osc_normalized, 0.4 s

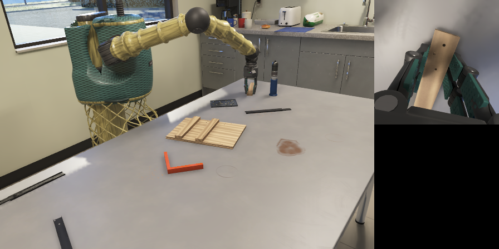R 803 44 780, 0 0 -100, -100 9 0, 32. Base. Camera 831 -1718 1374, -22 88 -42, 98 21 -6

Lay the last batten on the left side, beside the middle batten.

[-0.002, -0.033, 0.070, 0.000, 0.000, 0.000, 1.00, 0.000, 0.000, 0.000]
